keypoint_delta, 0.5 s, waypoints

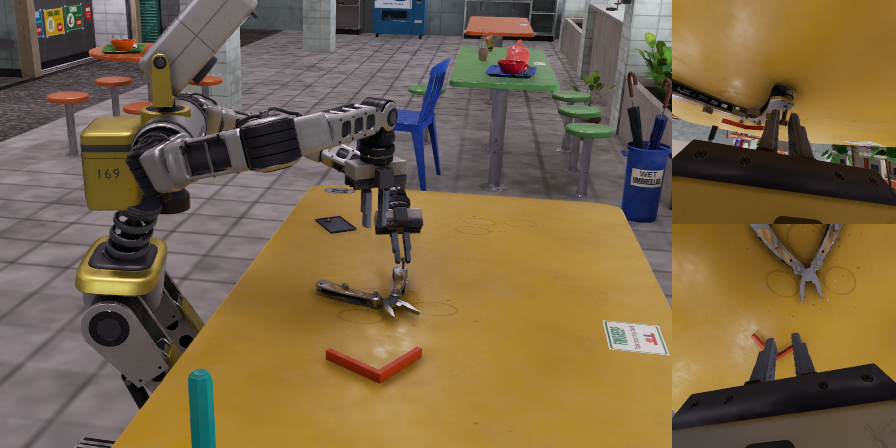R 82 505 1432, 0 100 0, 91 0 42, 22. L 169 696 1707, 9 69 -72, 99 -1 11, 13. Base. Camera 747, 0 34 94, 100 -1 0

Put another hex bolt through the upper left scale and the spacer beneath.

R500500500 L500505500486499498513499501 B500500500
